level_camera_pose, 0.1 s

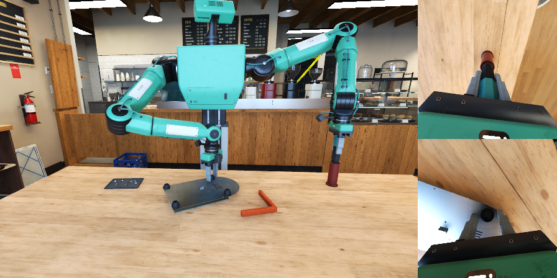R 11 393 855, 0 100 -1, 57 1 82, 42. L 556 265 838, 0 100 0, 18 0 98, 28. Base. Camera 431, 0 24 97, 100 1 0
R503598464500600499557501582042 L639566460500600500518500598028 B500500500

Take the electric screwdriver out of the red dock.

L639566460500600500518500598000
